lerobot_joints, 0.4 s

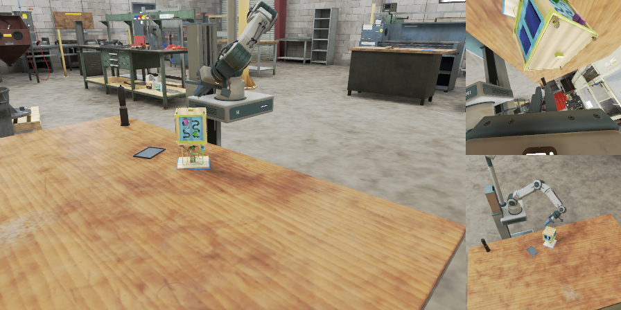R joints 17 52 -45 79 -11 88 -39, 330 -426 1012, -80 -8 -59, -12 -95 29, 6. Torso joints 507. Base. Camera 1284 -1206 1231, -66 66 -35, 71 71 0
{"j1.pos": 16.5, "j2.pos": 52.4, "j3.pos": -45.2, "j4.pos": 78.6, "j5.pos": -11.5, "j6.pos": 88.1, "j7.pos": -38.7, "grip.pos": 5, "t1.pos": 507.2, "forward.pos": 0.0, "left.pos": 0.0, "turn_left.pos": 0.0}

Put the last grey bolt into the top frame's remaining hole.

{"j1.pos": 15.2, "j2.pos": 56.4, "j3.pos": -44.9, "j4.pos": 77.0, "j5.pos": -10.7, "j6.pos": 90.0, "j7.pos": -34.2, "grip.pos": 5, "t1.pos": 507.2, "forward.pos": 0.0, "left.pos": 0.0, "turn_left.pos": 0.0}
